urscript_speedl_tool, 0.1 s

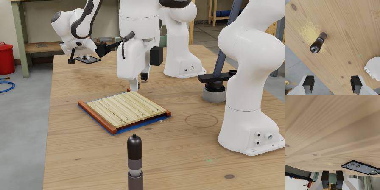R -316 552 1789, 39 85 36, -86 19 47, 11. L -10 296 771, 0 100 0, 31 0 95, 60. Camera 625, -1 40 92, 100 2 0

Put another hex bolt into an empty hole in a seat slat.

speedl(in_tool([-0.141, 0.169, 0.057, 0.04, -0.26, 0.37]), a=5) # right
rq_move(220) # right
speedl(in_tool([0.001, 0.000, 0.000, 0.00, 0.00, 0.00]), a=5) # left
rq_move(65) # left
